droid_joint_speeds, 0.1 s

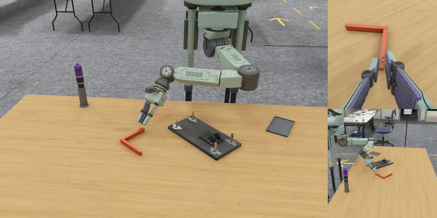R joints -26 85 94 127 -39 -74 106, 675 -331 55, 60 -40 -69, -56 -83 -1, 13. Torso joints 607. Base. Camera 1838 -119 788, -86 -9 -50, -10 100 -1

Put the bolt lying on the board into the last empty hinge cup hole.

[-0.27, -0.49, 0.66, 0.29, 1.98, 0.09, -0.54, 0.89, 0.001, 0.000, 0.000, 0.00]
